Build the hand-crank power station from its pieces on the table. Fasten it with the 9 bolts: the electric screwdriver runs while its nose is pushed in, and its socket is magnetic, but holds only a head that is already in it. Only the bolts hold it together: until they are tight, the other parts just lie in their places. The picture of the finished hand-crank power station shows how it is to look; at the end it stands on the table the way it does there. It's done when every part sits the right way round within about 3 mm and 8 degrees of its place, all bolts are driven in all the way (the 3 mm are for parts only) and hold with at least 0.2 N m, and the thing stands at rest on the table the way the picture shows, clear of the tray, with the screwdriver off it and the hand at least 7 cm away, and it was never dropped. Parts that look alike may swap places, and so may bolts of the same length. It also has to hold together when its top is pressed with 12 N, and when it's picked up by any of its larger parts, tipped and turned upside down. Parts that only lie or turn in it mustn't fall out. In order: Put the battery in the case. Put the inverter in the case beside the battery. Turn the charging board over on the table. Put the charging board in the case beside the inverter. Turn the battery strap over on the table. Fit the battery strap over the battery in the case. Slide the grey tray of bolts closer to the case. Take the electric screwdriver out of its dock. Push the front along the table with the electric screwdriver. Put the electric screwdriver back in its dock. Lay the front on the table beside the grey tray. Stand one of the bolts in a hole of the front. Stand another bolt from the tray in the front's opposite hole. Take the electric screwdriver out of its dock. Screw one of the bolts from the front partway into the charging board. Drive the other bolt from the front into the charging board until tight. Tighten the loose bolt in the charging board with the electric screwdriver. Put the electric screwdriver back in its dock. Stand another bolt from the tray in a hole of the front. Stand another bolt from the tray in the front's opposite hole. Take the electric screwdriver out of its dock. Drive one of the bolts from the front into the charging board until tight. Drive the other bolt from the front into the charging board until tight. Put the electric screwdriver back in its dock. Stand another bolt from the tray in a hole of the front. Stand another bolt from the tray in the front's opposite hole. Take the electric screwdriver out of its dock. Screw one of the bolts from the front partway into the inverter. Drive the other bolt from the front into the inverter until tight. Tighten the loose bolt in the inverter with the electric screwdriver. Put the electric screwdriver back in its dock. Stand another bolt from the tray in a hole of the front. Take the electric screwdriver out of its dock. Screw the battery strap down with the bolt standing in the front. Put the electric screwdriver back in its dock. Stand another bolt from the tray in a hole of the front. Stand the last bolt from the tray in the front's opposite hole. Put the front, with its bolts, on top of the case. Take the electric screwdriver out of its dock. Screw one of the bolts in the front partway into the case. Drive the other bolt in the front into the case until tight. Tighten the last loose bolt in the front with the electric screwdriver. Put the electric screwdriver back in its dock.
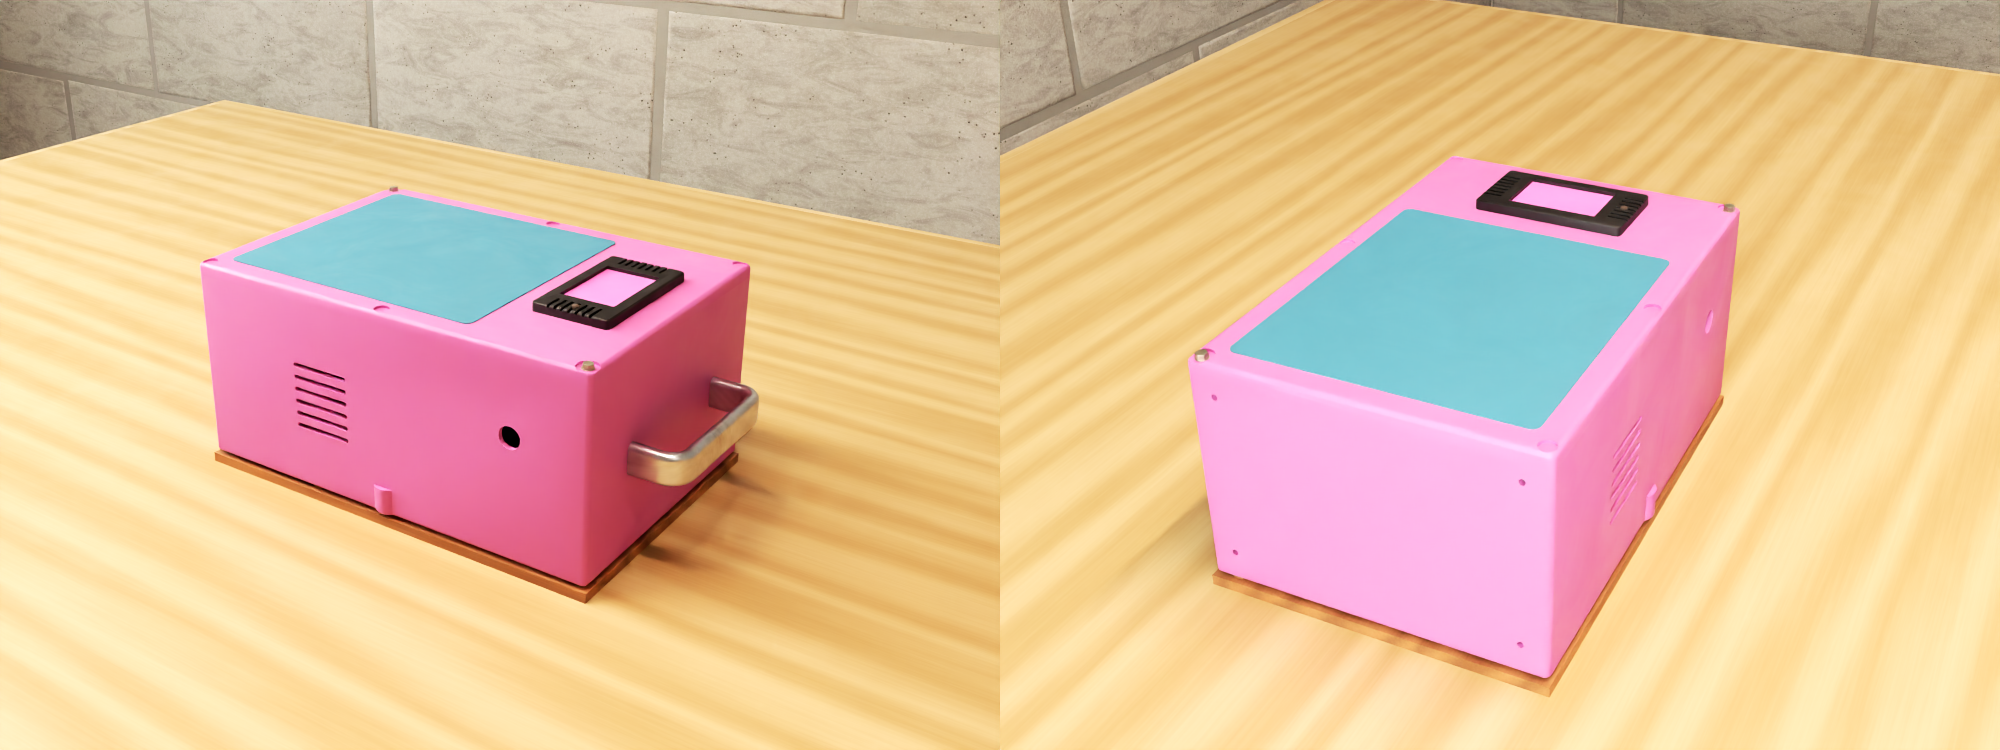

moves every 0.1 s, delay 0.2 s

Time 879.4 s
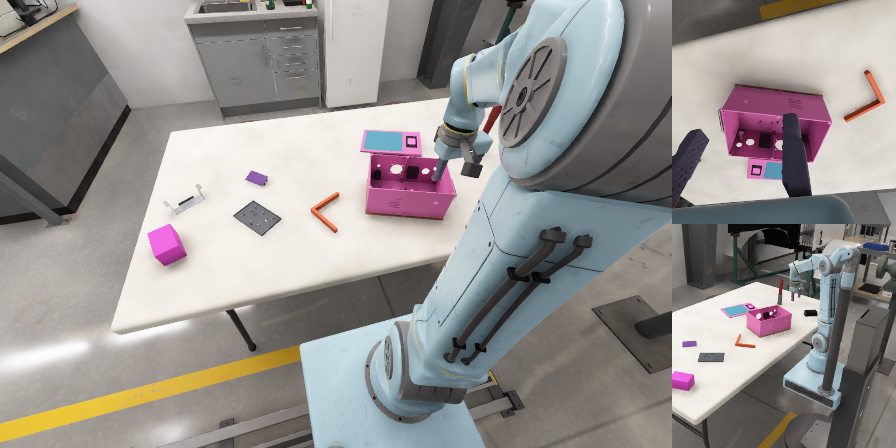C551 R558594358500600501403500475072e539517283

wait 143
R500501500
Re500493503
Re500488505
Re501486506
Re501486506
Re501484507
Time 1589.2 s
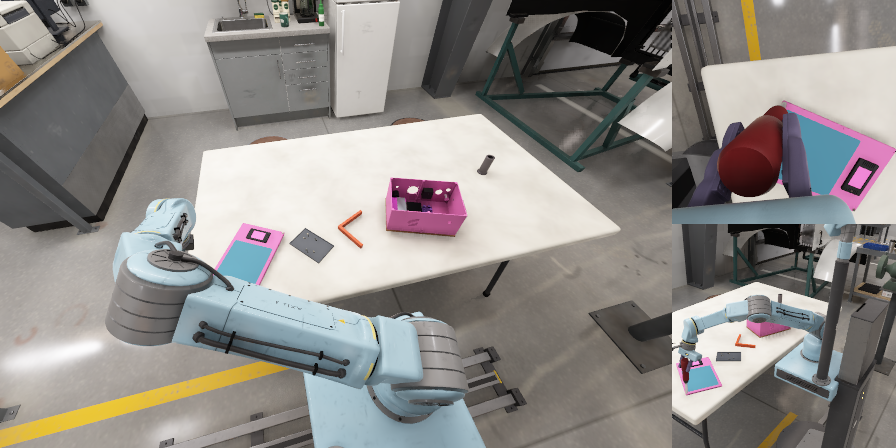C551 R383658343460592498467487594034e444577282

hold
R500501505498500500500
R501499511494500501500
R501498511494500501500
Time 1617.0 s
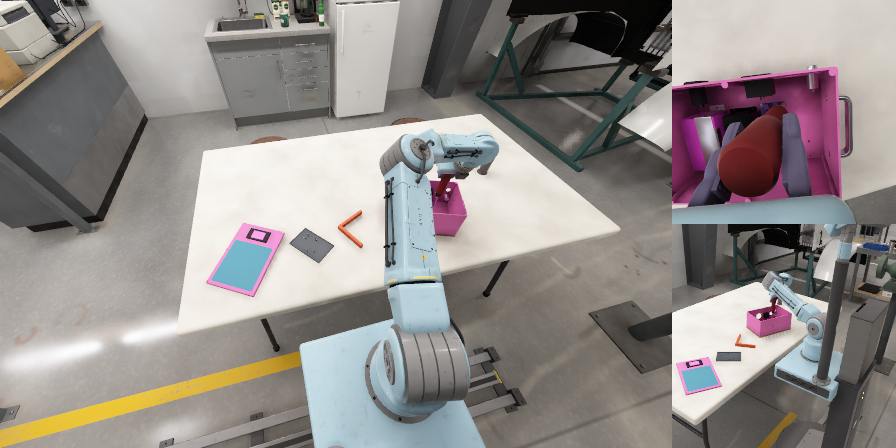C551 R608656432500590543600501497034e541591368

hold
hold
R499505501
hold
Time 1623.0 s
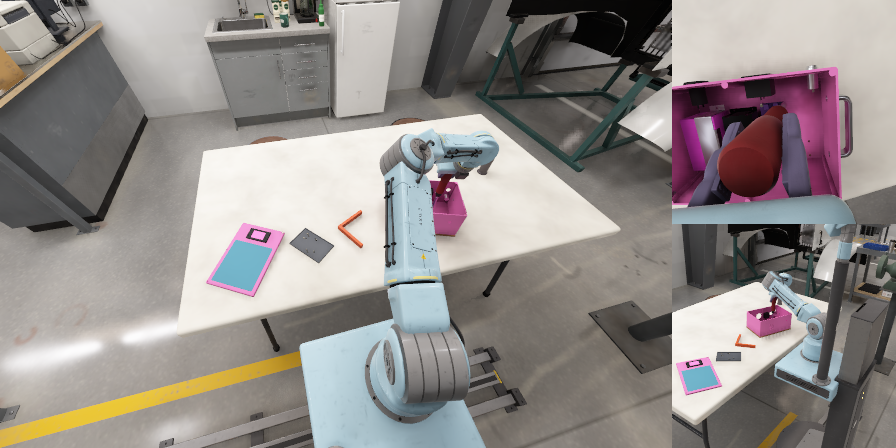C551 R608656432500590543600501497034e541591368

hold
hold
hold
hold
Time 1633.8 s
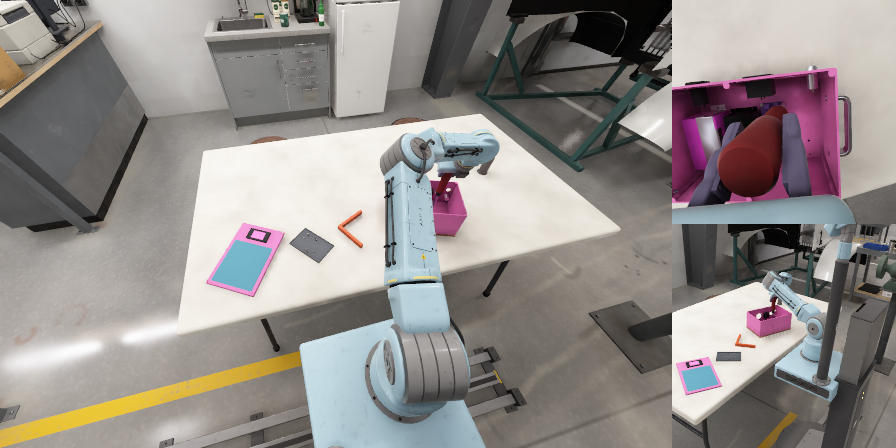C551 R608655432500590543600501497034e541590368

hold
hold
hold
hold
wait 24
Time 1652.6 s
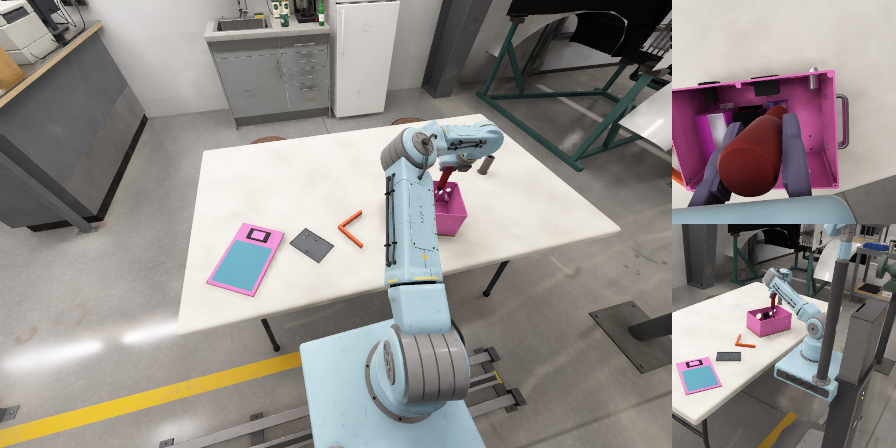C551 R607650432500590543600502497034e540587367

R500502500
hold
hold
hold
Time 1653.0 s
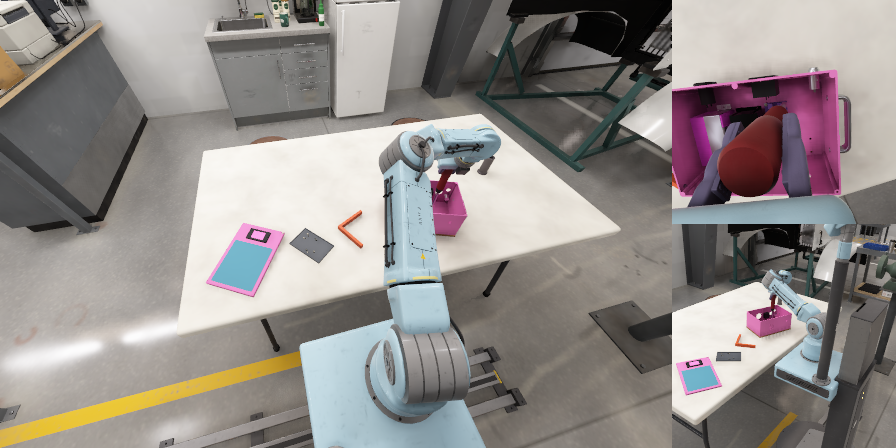C551 R607652432500590543600501497034e540589368

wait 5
R500501500
hold
R500502499
R500501499
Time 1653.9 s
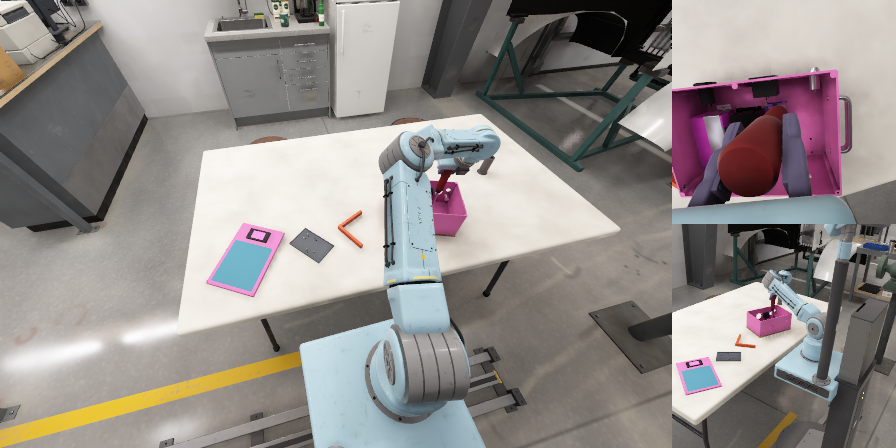C551 R607653432500590543600501497034e540589368

hold
R500500500
hold
hold
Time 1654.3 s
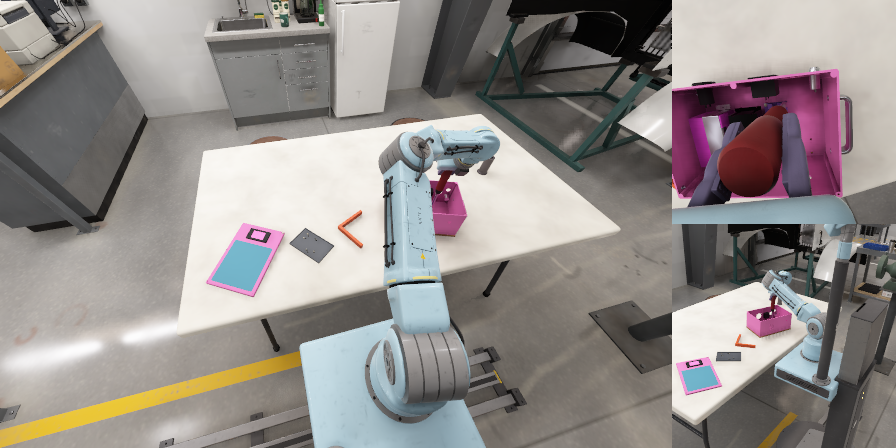C551 R607653432500590543600502497034e540589368

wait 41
R500500500
R500501500
R500502499
R500502499
R500502500
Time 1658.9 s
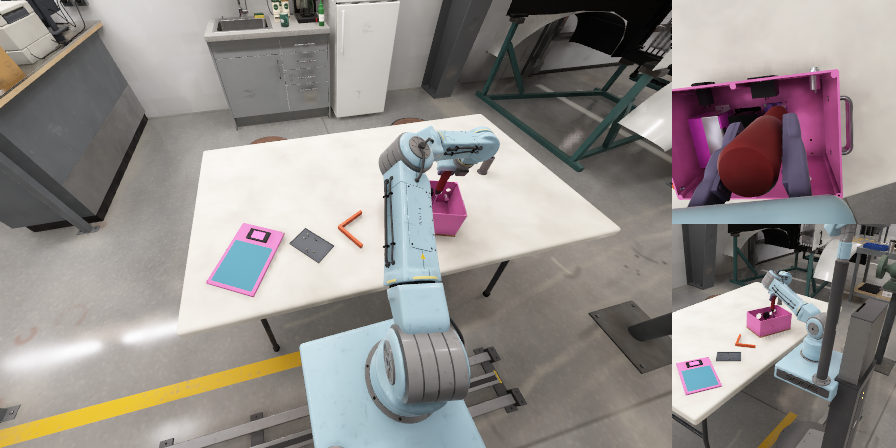C551 R607654432500590543600502497034e540590368

R500502500
hold
hold
hold
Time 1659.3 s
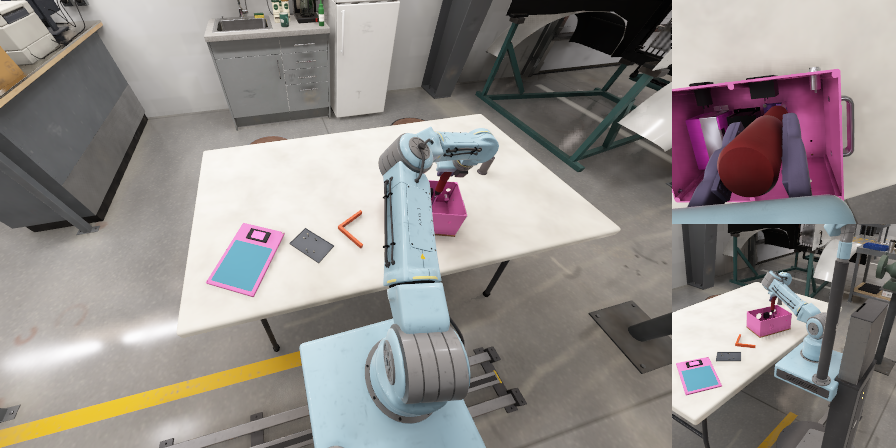C551 R607655432500590543600502497034e540590368

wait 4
R499501499
R499502499
R499503499
R500504500
hold
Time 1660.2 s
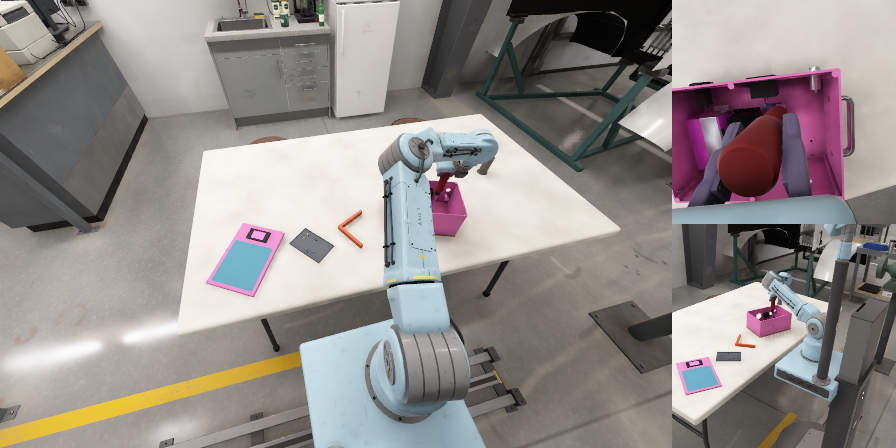C551 R607655432500590544600501497034e540590368

R500504500
hold
hold
R500504499
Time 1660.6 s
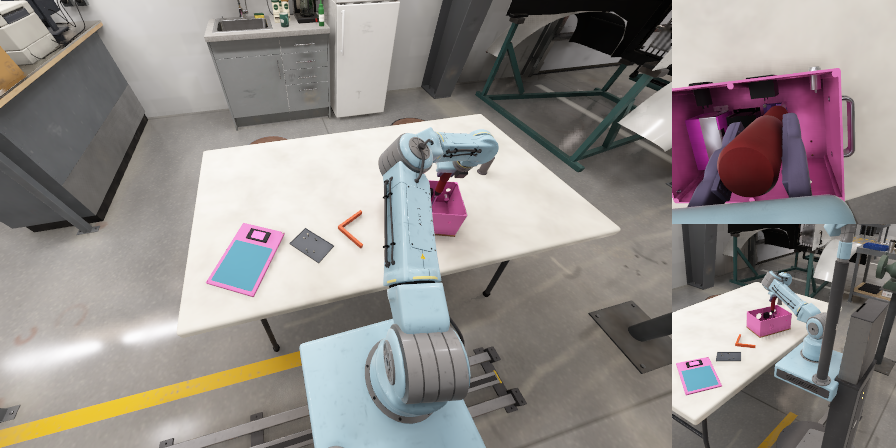C551 R607655432500590544600502497034e540590368

hold
hold
R499504500
hold
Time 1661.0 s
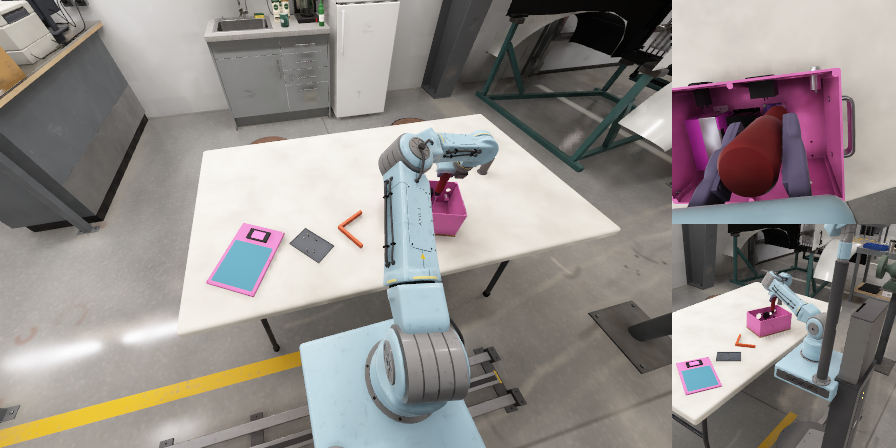C551 R607656432500590544600502497034e540590368

hold
hold
R499505500
hold
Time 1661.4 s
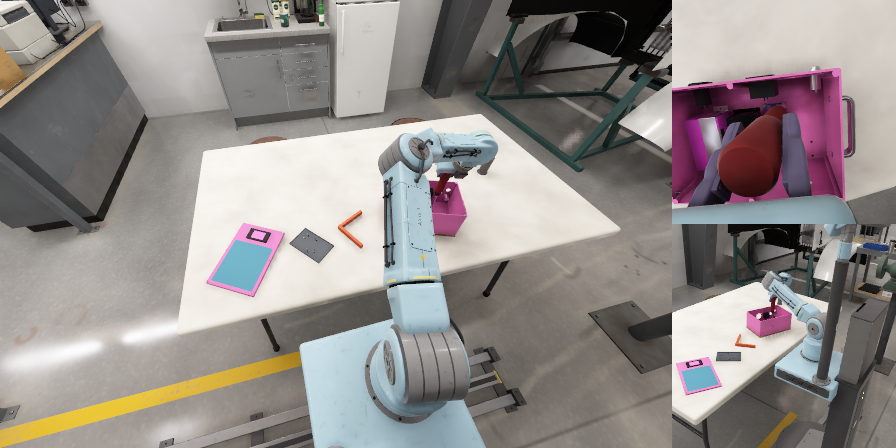C551 R607656432500590544600502497034e540590368

hold
hold
hold
R500505500
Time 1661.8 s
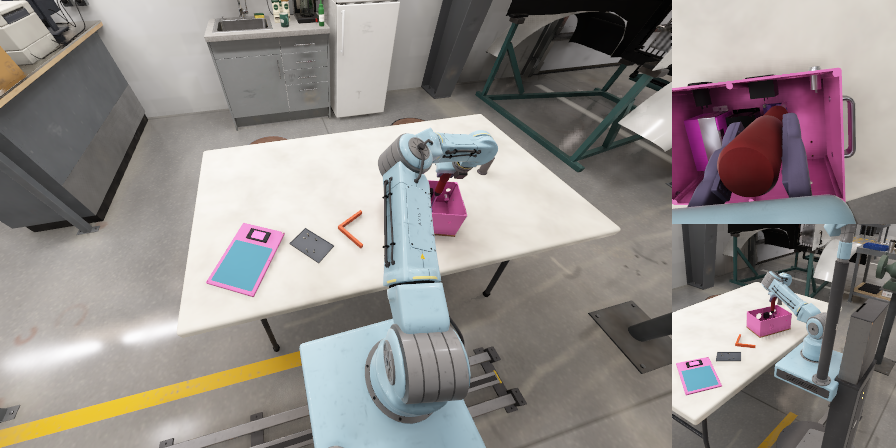C551 R607656432500590544600501497034e540590368

hold
hold
hold
hold
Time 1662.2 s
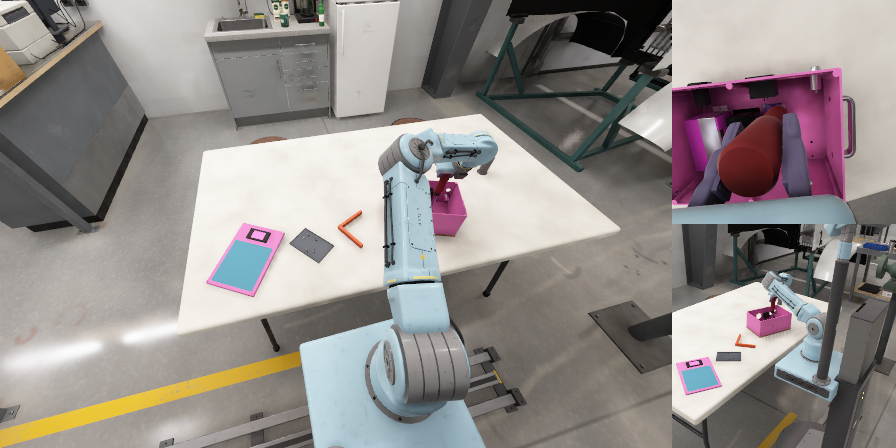C551 R607656432500590544600502497034e540590368

hold
hold
hold
R500504500
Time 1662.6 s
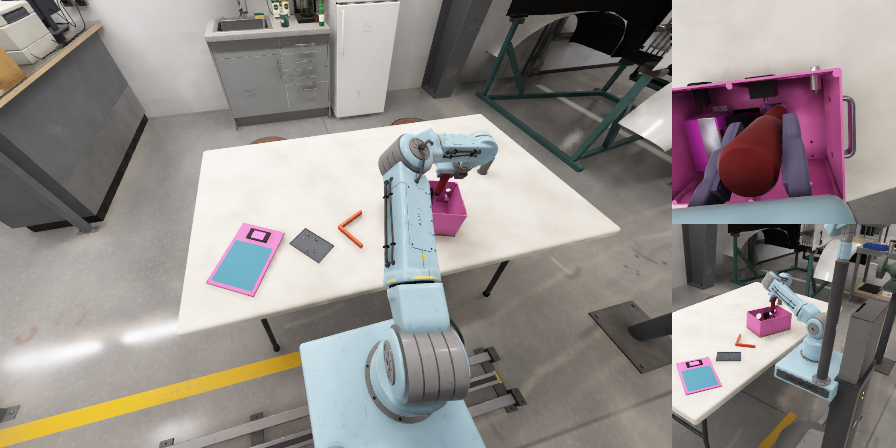C551 R607656432500590544600502497034e540591368

hold
hold
R499505500
hold
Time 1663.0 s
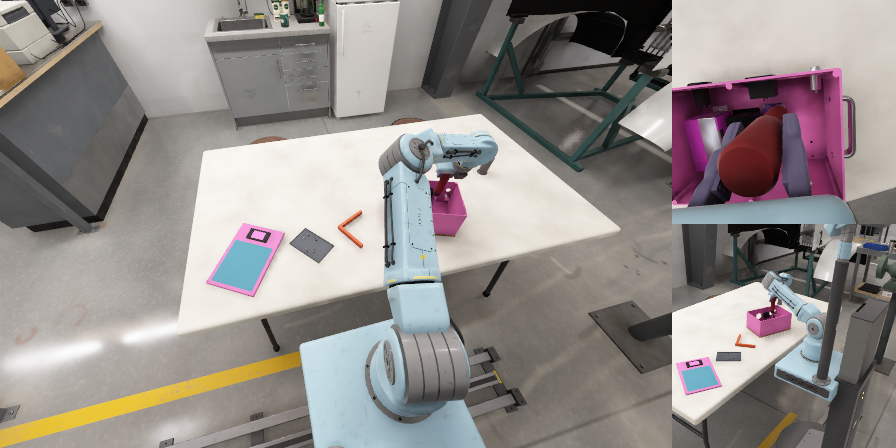C551 R607656432500590544600502497034e540591368

R500504500
hold
hold
hold
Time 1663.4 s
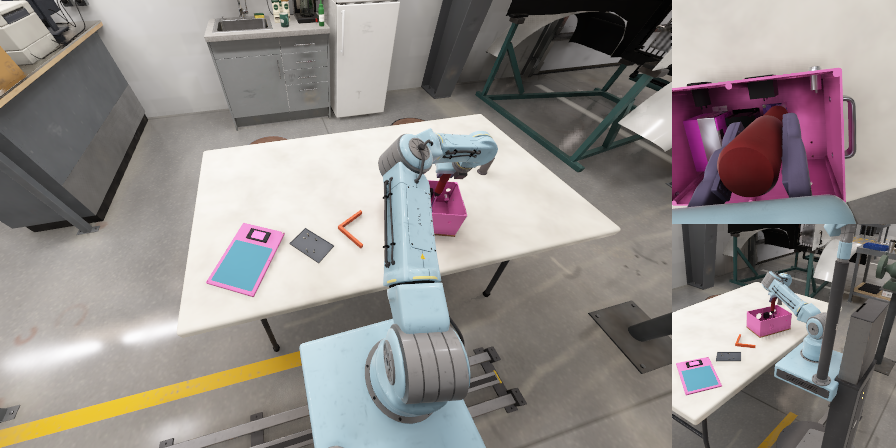C551 R607656432500590544600502497034e540591368

hold
R500504500
R500505500
hold
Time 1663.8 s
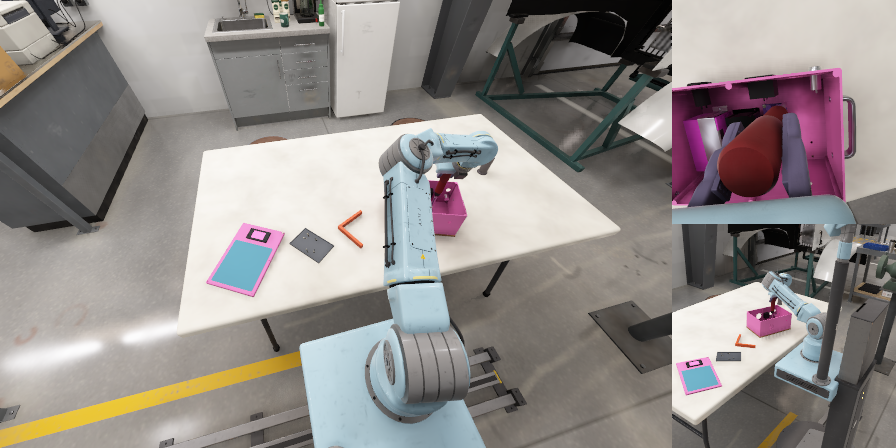C551 R607656432500590544600502497034e540591368

hold
hold
hold
hold
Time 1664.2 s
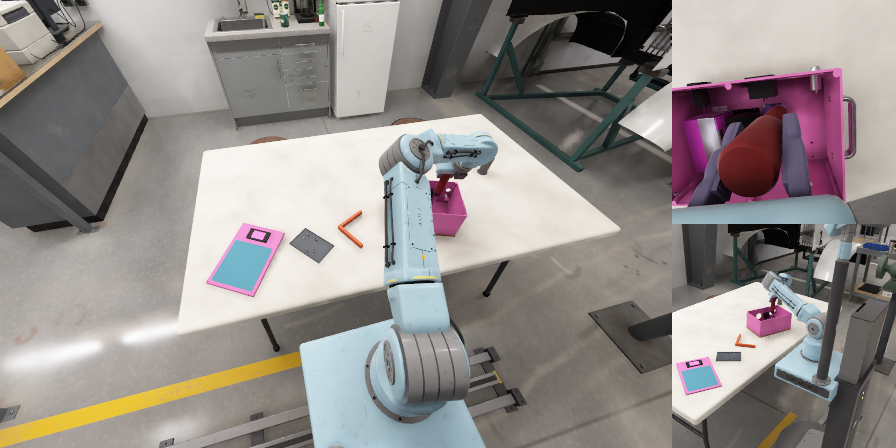C551 R607657432500590544600502497034e540591368

R500505500
hold
hold
hold
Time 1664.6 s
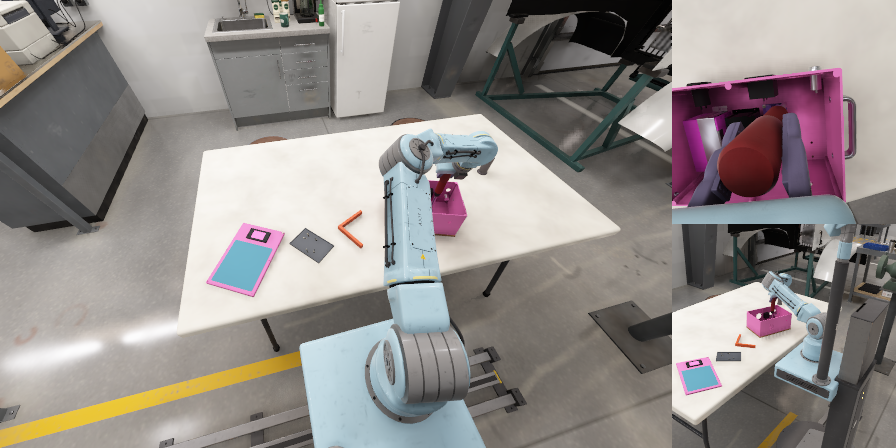C551 R607657432500590544600502497034e540591368

hold
hold
hold
hold
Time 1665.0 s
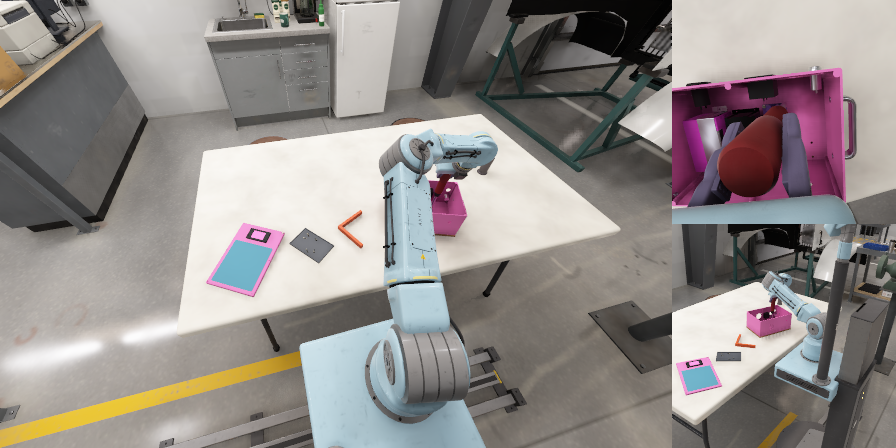C551 R607657432500590544600502497034e540591368

hold
hold
hold
hold
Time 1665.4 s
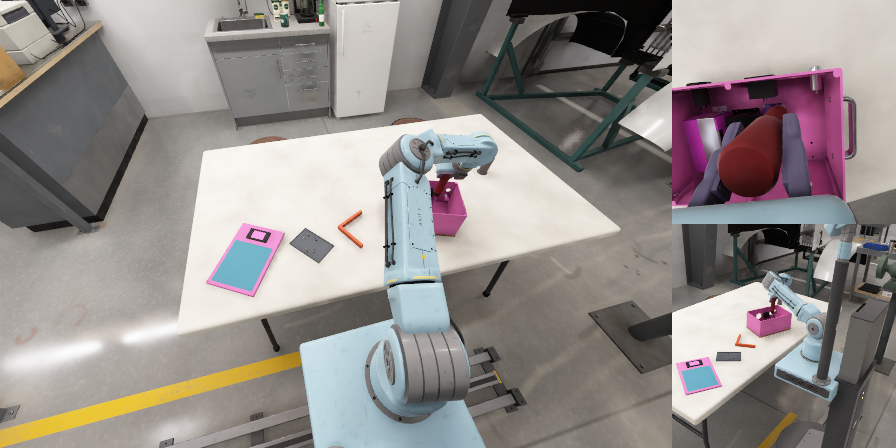C551 R607657432500590544600502497034e540591368

R500502500
R500500499
R500499499
R500498499
R500498500
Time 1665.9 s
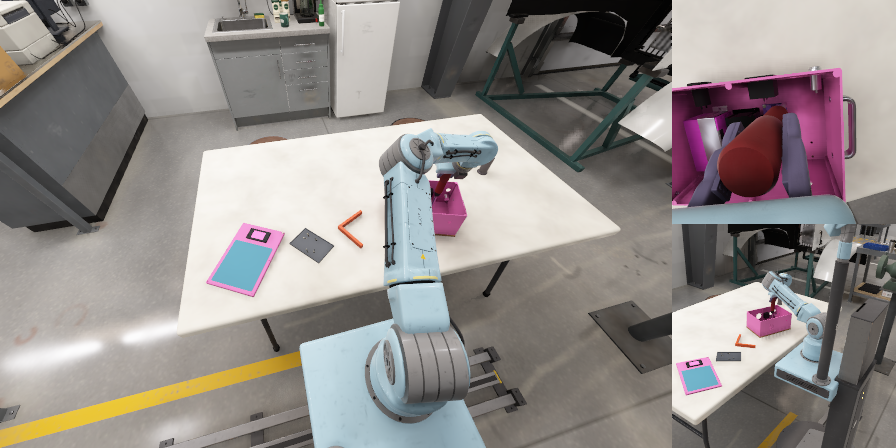C551 R607656432500590544600502497034e540590368

R500497500
R500496499
R500494499
R500494499
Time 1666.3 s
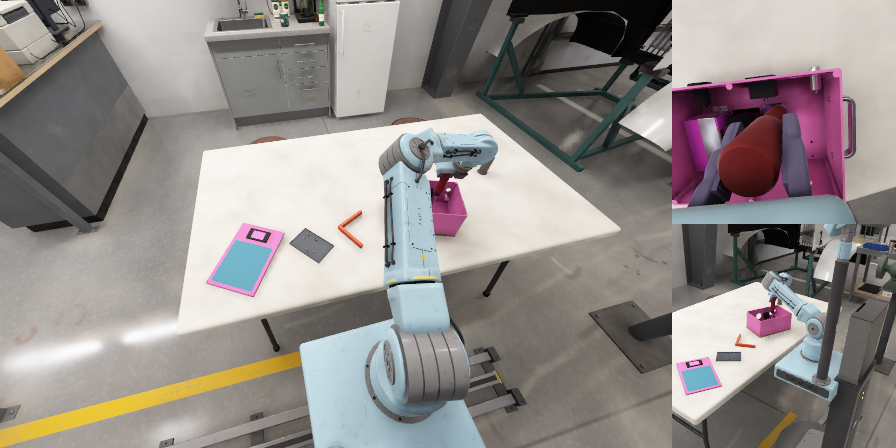C551 R607656432500590544600502497034e540590368

R500496500
R500497500
R501494500
R500495500
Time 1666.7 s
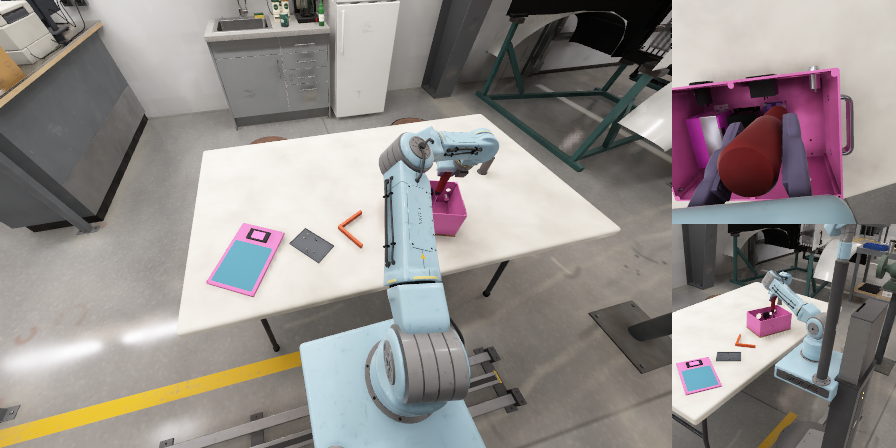C551 R607654432500590543600501497034e540589368

R500497499
R500499499
hold
hold
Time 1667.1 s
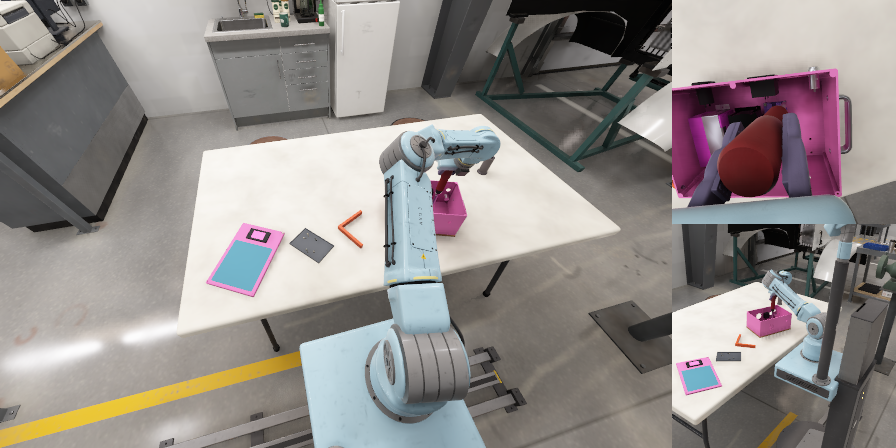C551 R607653432500590543600501497034e540588367

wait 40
R500496500
R500486500
R500473500
R499463500
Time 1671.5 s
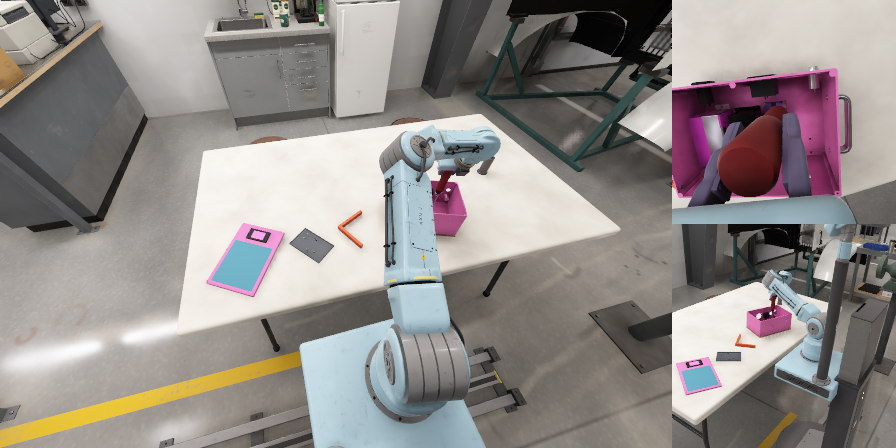C551 R607652432500590543600501497034e540587367

R498459501e499483494
R499459500
R496463499500499500500
R487468496499495499500
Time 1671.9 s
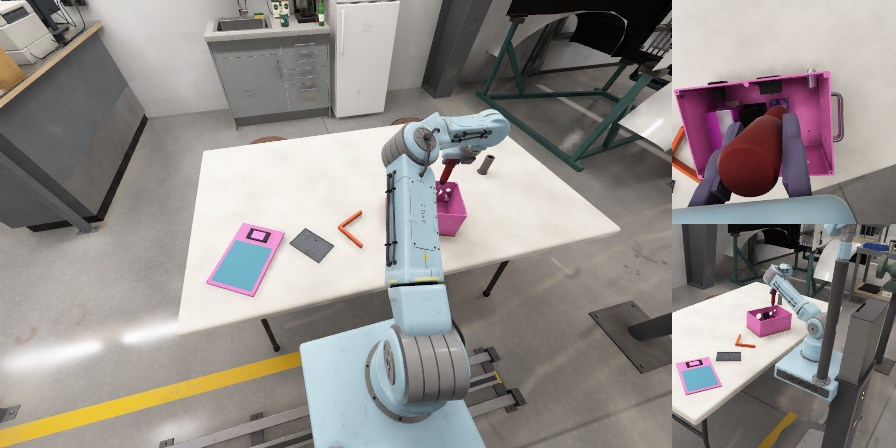C551 R607634432500590543600501497034e540580364

R473477494497490497500
R459490492495485496500
R449498490495481496500
R446502489495480496500e463486489
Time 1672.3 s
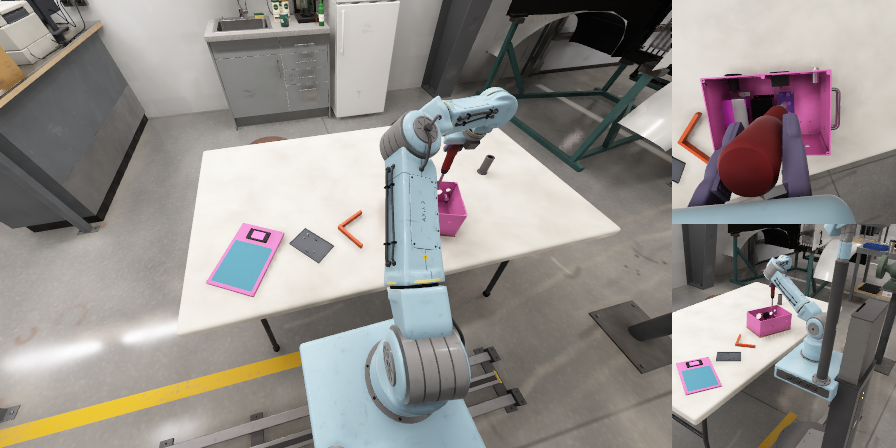C551 R596625430498592539599498511034e533571360

R446502488495480497500
R446501487495480497500
R446500486495479497500
R448500487495479498500
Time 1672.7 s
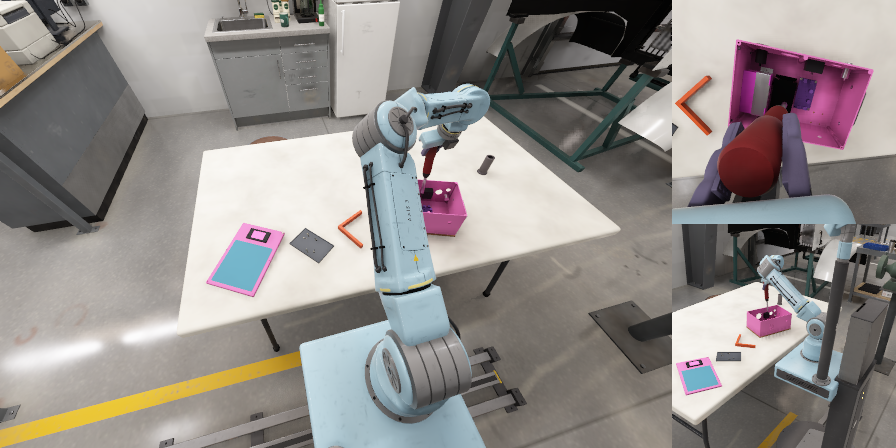C551 R576626426493594532593494536034e518564354

R448500488495479498500
R446500489496479499500e474491483
R445499489497479499500
R446501489497479500500
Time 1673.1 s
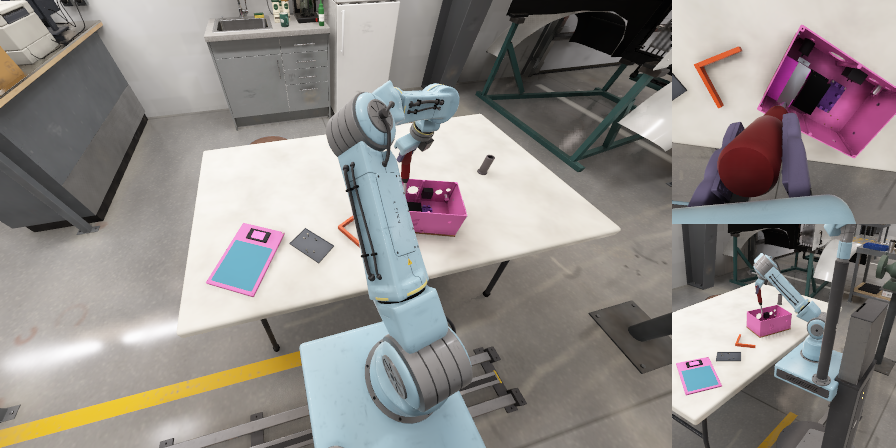C551 R550625420487597522574494566034e506559347

R447502488497479500500
R447502488497480501500
R446500488497479501500
R446500489497479501500
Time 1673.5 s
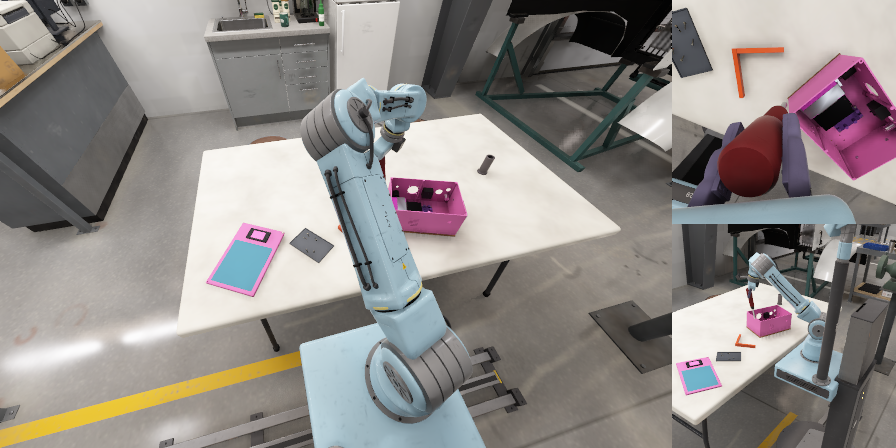C551 R530626416483597515553497584034e498555340

R445500490498479502500
R445501490498479503500e484500490
R448500489499480503500
R448500489499480503500
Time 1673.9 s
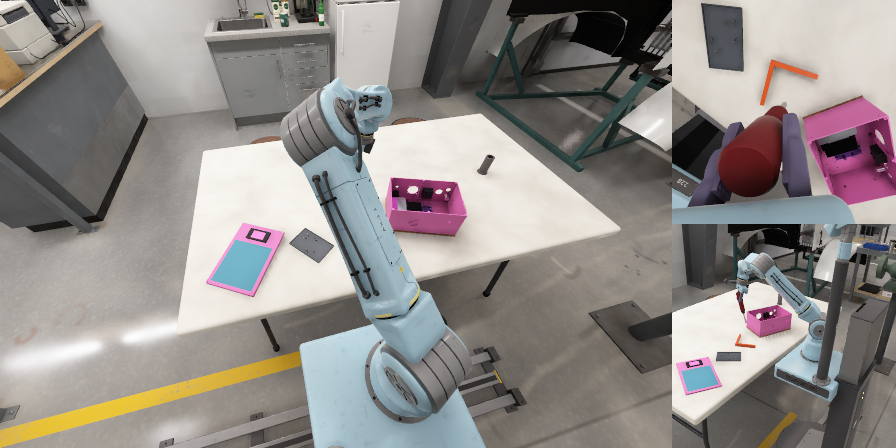C551 R506627411477597505524501597034e491553334

R447500487499480504500
R447500487499479504500
R447500487500480505500
R448500488500480505500
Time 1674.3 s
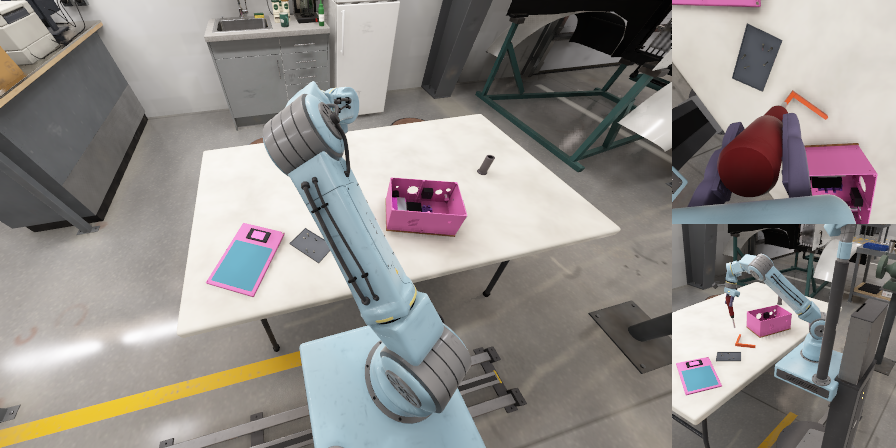C551 R483627406472596496494502600034e487553331

R447501489500480506500
R448506490501480506500
R452514490501482506500e486516503
R460526491500485505500
